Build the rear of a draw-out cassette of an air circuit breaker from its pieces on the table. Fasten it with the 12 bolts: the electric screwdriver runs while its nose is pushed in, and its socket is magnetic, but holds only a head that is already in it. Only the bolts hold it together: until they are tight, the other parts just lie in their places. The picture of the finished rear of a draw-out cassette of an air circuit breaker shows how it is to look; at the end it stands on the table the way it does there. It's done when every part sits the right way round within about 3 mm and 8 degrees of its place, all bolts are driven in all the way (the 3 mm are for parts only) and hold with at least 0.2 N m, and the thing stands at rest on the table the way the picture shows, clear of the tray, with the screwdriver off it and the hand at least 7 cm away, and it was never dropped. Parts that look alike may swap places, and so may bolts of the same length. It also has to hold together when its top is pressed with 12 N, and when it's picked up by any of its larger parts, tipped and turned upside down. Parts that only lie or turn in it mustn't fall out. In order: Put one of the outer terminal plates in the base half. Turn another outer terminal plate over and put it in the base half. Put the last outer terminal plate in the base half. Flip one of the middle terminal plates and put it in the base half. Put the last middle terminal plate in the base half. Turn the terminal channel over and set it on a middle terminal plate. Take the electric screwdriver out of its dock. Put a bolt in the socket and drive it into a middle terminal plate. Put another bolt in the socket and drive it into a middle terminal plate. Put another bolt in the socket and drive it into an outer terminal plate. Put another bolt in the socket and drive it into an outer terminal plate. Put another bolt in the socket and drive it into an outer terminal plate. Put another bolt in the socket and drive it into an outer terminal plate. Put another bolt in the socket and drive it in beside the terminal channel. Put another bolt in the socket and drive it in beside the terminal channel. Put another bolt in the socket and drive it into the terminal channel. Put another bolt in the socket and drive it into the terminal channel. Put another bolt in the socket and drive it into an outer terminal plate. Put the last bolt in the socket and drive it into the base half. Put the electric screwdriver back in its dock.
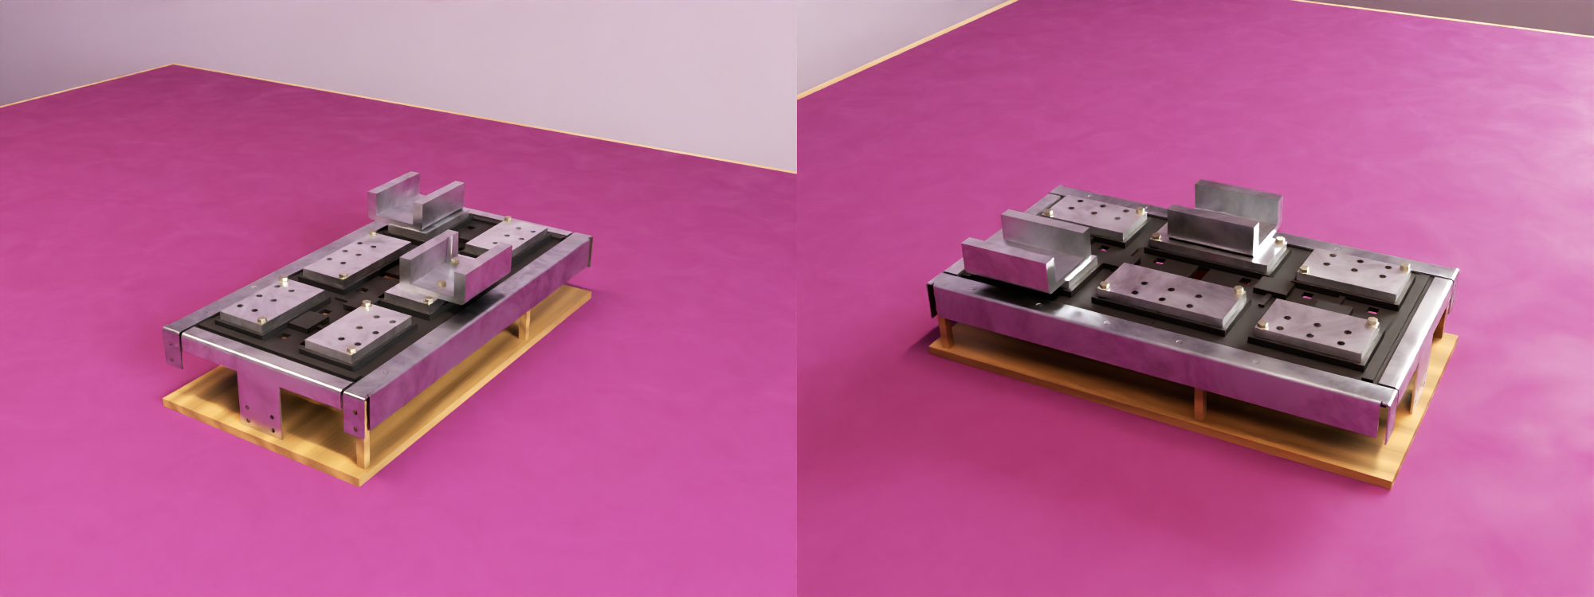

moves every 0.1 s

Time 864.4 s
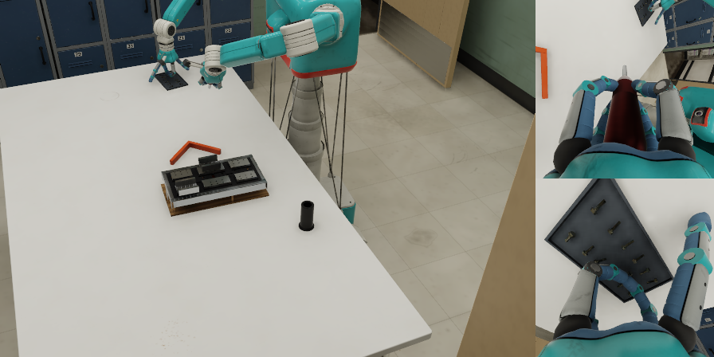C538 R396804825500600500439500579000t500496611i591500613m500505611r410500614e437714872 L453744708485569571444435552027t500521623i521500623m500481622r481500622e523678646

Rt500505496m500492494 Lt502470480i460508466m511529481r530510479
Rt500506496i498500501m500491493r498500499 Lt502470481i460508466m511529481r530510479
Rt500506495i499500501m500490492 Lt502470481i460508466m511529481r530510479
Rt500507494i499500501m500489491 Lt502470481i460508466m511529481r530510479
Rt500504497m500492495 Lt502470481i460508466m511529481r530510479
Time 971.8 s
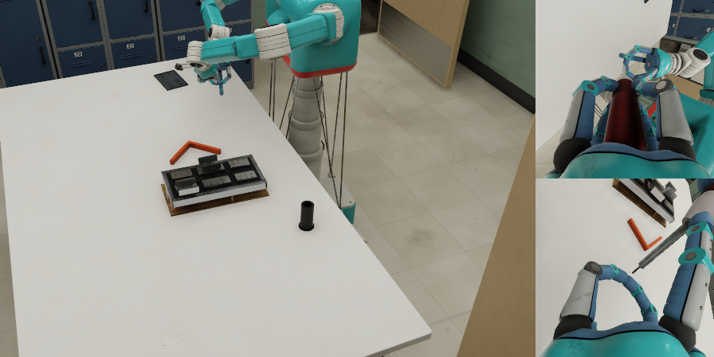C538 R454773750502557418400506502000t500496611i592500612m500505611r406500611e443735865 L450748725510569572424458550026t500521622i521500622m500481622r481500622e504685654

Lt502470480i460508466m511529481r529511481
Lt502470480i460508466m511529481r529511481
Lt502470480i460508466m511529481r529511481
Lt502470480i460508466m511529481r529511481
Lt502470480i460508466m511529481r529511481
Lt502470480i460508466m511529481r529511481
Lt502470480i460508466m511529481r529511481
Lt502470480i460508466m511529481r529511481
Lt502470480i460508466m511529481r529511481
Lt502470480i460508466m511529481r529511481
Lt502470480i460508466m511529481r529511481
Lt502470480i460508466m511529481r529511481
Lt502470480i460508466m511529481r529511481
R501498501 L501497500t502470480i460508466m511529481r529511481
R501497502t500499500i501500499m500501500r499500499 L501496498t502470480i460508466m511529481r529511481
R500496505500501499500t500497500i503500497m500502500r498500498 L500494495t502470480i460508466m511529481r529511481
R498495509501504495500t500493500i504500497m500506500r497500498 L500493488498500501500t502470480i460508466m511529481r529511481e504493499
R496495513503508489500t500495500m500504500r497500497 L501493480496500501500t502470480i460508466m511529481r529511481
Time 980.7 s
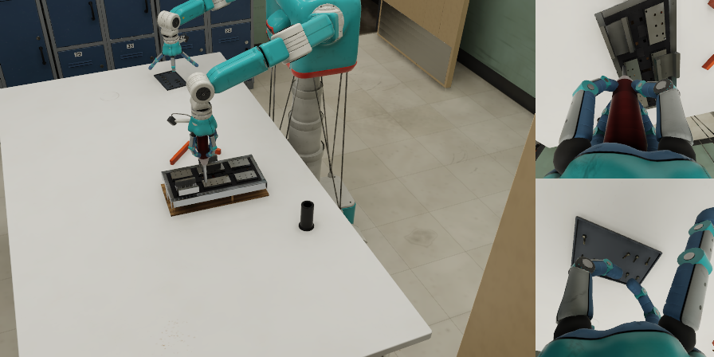C538 R403793819500600500514500401013t500487611i596500609m500513612r404500608e447737876 L453757618499600500428499569026t500521622i521500622m500481622r481500622e517683647

Lt502470480i460508466m511529481r529511481
Lt502470480i460508466m511529481r529511481
Lt502470480i460508466m511529481r529511481
Lt502470480i460508466m511529481r529511481
Lt502470480i460508466m511529481r529511481
Lt502470480i460508466m511529481r529511481
Lt502470480i460508466m511529481r529511481
Lt502470480i460508466m511529481r529511481
Lt502470480i460508466m511529481r529511481
Lt502470480i460508466m511529481r529511481
Lt502470480i460508466m511529481r529511481
Lt502470480i460508466m511529481r529511481
Lt502470480i460508466m511529481r529511481
Lt502470480i460508466m511529481r529511481
Lt502470480i460508466m511529481r529511481
Lt502470480i460508466m511529481r529511481
Lt502470480i460508466m511529481r529511481
Lt502470480i460508466m511529481r529511481
Lt502470480i460508466m511529481r529511481
Lt502470480i460508466m511529481r529511481
Lt502470480i460508466m511529481r529511481
Lt502470480i460508466m511529481r529511481
Lt502470480i460508466m511529481r529511481
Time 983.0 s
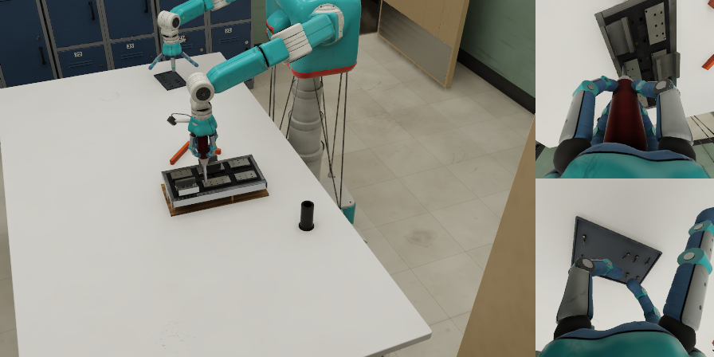C538 R403793819500600500514500401013t500487611i596500609m500513612r404500608e447737876 L453757618499600500428499569026t500521622i521500622m500481622r481500622e517683647

L501499501500500501500t502470480i460508466m511529481r529511481
Lt502470480i460508466m511529481r529511481
L502500500t502470480i460508466m511529481r529511481
L502501500t502470480i460508466m511529481r529511481
Lt502470480i460508466m511529481r529511481
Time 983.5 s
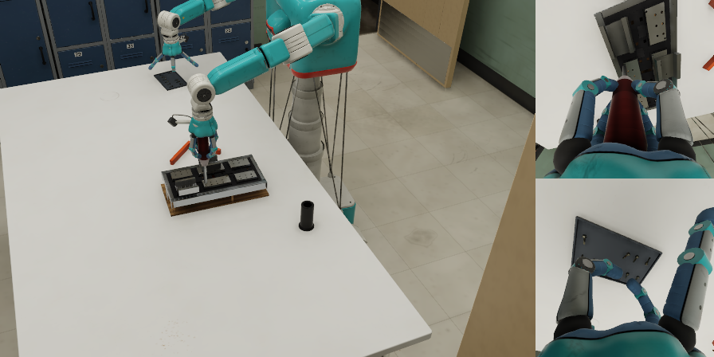C538 R403793819500600500514500401013t500487611i596500609m500513612r404500608e447737876 L453758618498600501428498569026t500521622i521500622m500481622r481500622e518683646

L501499501t502470480i460508466m511529481r529511481
L501500501t502470480i460508466m511529481r529511481
L501501501t502470480i460508466m511529481r529511481
L501498500t502470480i460508466m511529481r529511481
Lt502470480i460508466m511529481r529511481
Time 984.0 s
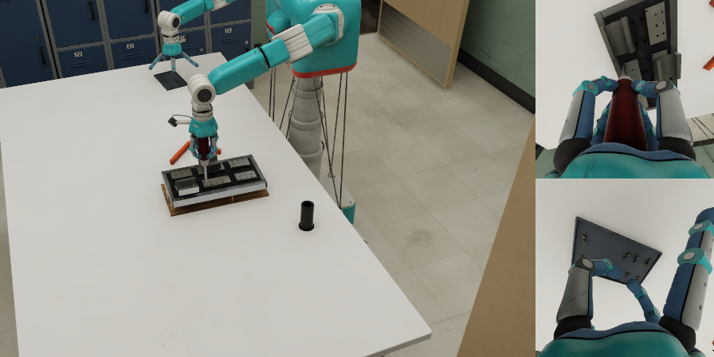C538 R403793819500600500514500401013t500487611i596500609m500513612r404500608e447737876 L453758619498600500428498569026t500521622i520500622m500481622r481500622e518683646

Lt502470480i460508466m511529481r529511481
L501498501t502470480i460508466m511529481r529511481
Lt502470480i460508466m511529481r529511481
Lt502470480i460508466m511529481r529511481
Lt502470480i460508466m511529481r529511481
Lt502470480i460508466m511529481r529511481
Lt502470480i460508466m511529481r529511481
Lt502470480i460508466m511529481r529511481
Lt502470480i460508466m511529481r529511481
Lt502470480i460508466m511529481r529511481
Lt502470480i460508466m511529481r529511481
Lt502470480i460508466m511529481r529511481
Lt502470480i460508466m511529481r529511481
Lt502470480i460508466m511529481r529511481
Lt502470480i460508466m511529481r529511481
Lt502470480i460508466m511529481r529511481
Lt502470480i460508466m511529481r529511481
Lt502470480i460508466m511529481r529511481
Lt502470480i460508466m511529481r529511481
Lt502470480i460508466m511529481r529511481
Lt502470480i460508466m511529481r529511481
Lt502470480i460508466m511529481r529511481
Lt502470480i460508466m511529481r529511481
Lt502470480i460508466m511529481r529511481
Lt502470480i460508466m511529481r529511481
Lt502470480i460508466m511529481r529511481
Lt502470480i460508466m511529481r529511481
Lt502470480i460508466m511529481r529511481
Lt502470480i460508466m511529481r529511481
Lt502470480i460508466m511529481r529511481
Lt502470480i460508466m511529481r529511481
Lt502470480i460508466m511529481r529511481
Lt502470480i460508466m511529481r529511481
Lt502470480i460508466m511529481r529511481
Lt502470480i460508466m511529481r529511481
Lt502470480i460508466m511529481r529511481
Lt502470480i460508466m511529481r529511481
Lt502470480i460508466m511529481r529511481
Lt502470480i460508466m511529481r529511481
Lt502470480i460508466m511529481r529511481
Lt502470480i460508466m511529481r529511481
Lt502470480i460508466m511529481r529511481
Lt502470480i460508466m511529481r529511481
Lt502470480i460508466m511529481r529511481
Lt502470480i460508466m511529481r529511481
Lt502470480i460508466m511529481r529511481
Lt502470480i460508466m511529481r529511481
Lt502470480i460508466m511529481r529511481
Lt502470480i460508466m511529481r529511481
Lt502470480i460508466m511529481r529511481
Lt502470480i460508466m511529481r529511481
Lt502470480i460508466m511529481r529511481
Lt502470480i460508466m511529481r529511481
Lt502470480i460508466m511529481r529511481
Lt502470480i460508466m511529481r529511481
Lt502470480i460508466m511529481r529511481
Lt502470480i460508466m511529481r529511481
Lt502470480i460508466m511529481r529511481
Lt502470480i460508466m511529481r529511481
Lt502470480i460508466m511529481r529511481
Lt502470480i460508466m511529481r529511481
Lt502470480i460508466m511529481r529511481
Lt502470480i460508466m511529481r529511481
Lt502470480i460508466m511529481r529511481
Lt502470480i460508466m511529481r529511481
Lt502470480i460508466m511529481r529511481
L501497500t502470480i460508466m511529481r529511481
L501496500t502470480i460508466m511529481r529511481
L500495501t502470480i460508466m511529481r529511481
Lt502470480i460508466m511529481r529511481
L500496501t502470480i460508466m511529481r529511481
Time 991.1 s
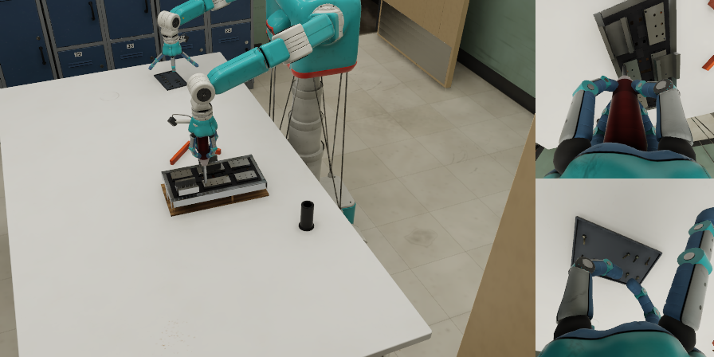C538 R403793819500600500514500401013t500487611i596500609m500513612r404500608e447737876 L453758619498600501428498569026t500521622i520500622m500481622r481500622e518683646

L500498500t502470480i460508466m511529481r529511481
L500499501t502470480i460508466m511529481r529511481
L500499501t502470480i460508466m511529481r529511481
L501499501t502470480i460508466m511529481r529511481
L501500500t502470480i460508466m511529481r529511481
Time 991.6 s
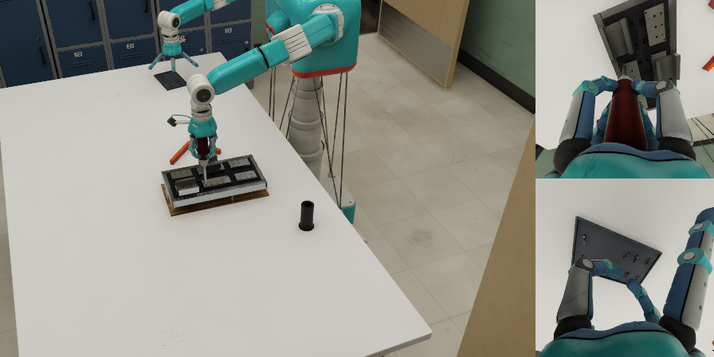C538 R403793819500600500514500401013t500487611i596500609m500513612r404500608e447737876 L453758619498600500428498569026t500521622i521500622m500481622r481500622e517684647

L501501500t502470480i460508466m511529481r529511481
L501502500t502470480i460508466m511529481r529511481
L501501500t502470480i460508466m511529481r529511481
L501500501t502470480i460508466m511529481r529511481
L501500501t502470480i460508466m511529481r529511481
L501500500t502470480i460508466m511529481r529511481
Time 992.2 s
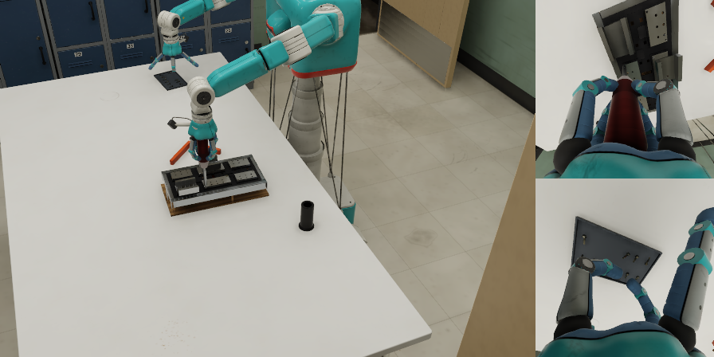C538 R403793819500600500514500401013t500487611i596500609m500513612r404500608e447737876 L453760619498600500428498569026t500521622i520500622m500481622r481500622e517685646

Lt502470480i460508466m511529481r529511481
L501498500t502470480i460508466m511529481r529511481
Lt502470480i460508466m511529481r529511481
Lt502470480i460508466m511529481r529511481
Lt502470480i460508466m511529481r529511481
Lt502470480i460508466m511529481r529511481
Lt502470480i460508466m511529481r529511481
Lt502470480i460508466m511529481r529511481
Lt502470480i460508466m511529481r529511481
Lt502470480i460508466m511529481r529511481
L501500501t502470480i460508466m511529481r529511481
L501502501t502470480i460508466m511529481r529511481
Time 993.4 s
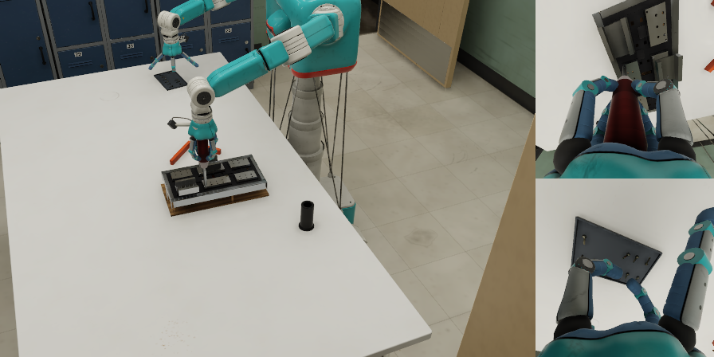C538 R403793819500600500514500401013t500487611i596500609m500513612r404500608e447737876 L453760619498600500428498569026t500521622i520500622m500481622r481500622e517685646

L501504500t502470480i460508466m511529481r529511481
L501504500t502470480i460508466m511529481r529511481
Lt502470480i460508466m511529481r529511481
Lt502470480i460508466m511529481r529511481
Lt502470480i460508466m511529481r529511481
